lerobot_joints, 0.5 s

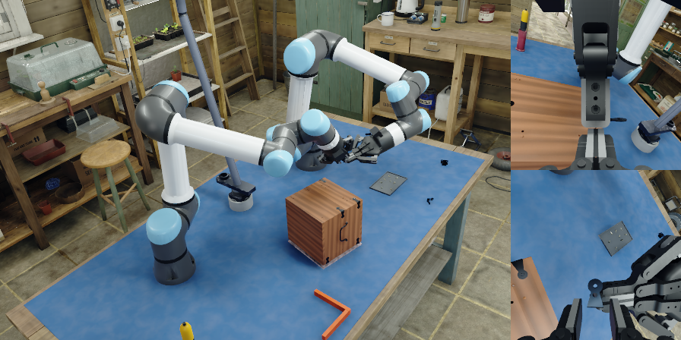R joints 28 5 101 123 54 66, 428 89 326, -7 63 -77, 55 67 50, 25. L joints -5 10 97 44 41 45, 438 134 302, -52 -80 -29, -83 40 39, 0. Camera 1166 -1089 1183, -59 60 -54, 75 65 -10
{"right_j1.pos": 28.2, "right_j2.pos": 4.5, "right_j3.pos": 100.9, "right_j4.pos": 122.8, "right_j5.pos": 54.2, "right_j6.pos": 65.9, "right_grip.pos": 29, "left_j1.pos": -4.7, "left_j2.pos": 10.4, "left_j3.pos": 97.3, "left_j4.pos": 44.4, "left_j5.pos": 40.9, "left_j6.pos": 44.8, "left_grip.pos": 0}

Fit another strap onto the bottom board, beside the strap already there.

{"right_j1.pos": 28.3, "right_j2.pos": 4.6, "right_j3.pos": 101.3, "right_j4.pos": 123.2, "right_j5.pos": 54.2, "right_j6.pos": 66.0, "right_grip.pos": 13, "left_j1.pos": -4.7, "left_j2.pos": 10.4, "left_j3.pos": 97.3, "left_j4.pos": 44.4, "left_j5.pos": 40.9, "left_j6.pos": 44.8, "left_grip.pos": 0}
